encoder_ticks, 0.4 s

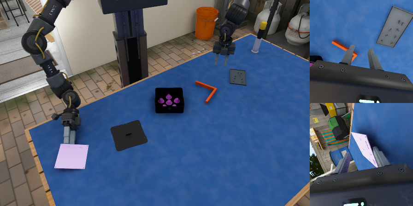R joints 46 46 -113 71 39 -40 5, 604 -472 44, 87 -23 -42, -41 11 -91, 64. L joints 75 60 -105 112 -67 -17 109, 400 399 132, 0 0 -100, 50 87 0, 38. Torso joints 849. Base. Camera 1304 -291 873, -68 22 -70, 33 95 -2
2566,2575,768,2851,2490,1592,2109,64,2905,2730,856,3320,1286,1856,3294,38,849,0,0,2048

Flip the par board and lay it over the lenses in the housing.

2572,2564,784,2816,2455,1613,2130,64,2905,2730,856,3320,1286,1856,3294,38,849,0,0,2048
